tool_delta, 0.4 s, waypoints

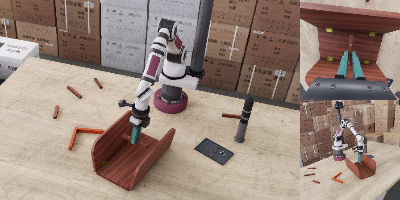R 15 1083 1203, -8 100 5, 52 0 85, 12. Camera 1195, 4 59 81, 100 -7 0

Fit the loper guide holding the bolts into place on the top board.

R494500565501500501488
